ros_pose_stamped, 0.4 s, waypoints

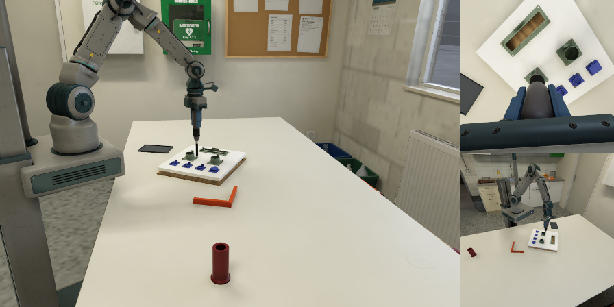R 539 -13 185, 2 0 -100, -11 -99 0, 34. Base. Camera -253 -1186 569, 60 72 -34, 77 -64 2
pose: {position: {x: 0.5395, y: -0.0129, z: 0.1854}, orientation: {x: -0.998, y: 0.056, z: -0.008, w: 0.000}}
gripper: {position: 0.0340}
base: {forward: 0.0000, left: 0.0000, turn_left: 0.000}

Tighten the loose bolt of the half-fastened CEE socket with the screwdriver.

pose: {position: {x: 0.5399, y: -0.0132, z: 0.1819}, orientation: {x: -0.998, y: 0.056, z: -0.007, w: -0.001}}
gripper: {position: 0.0244}
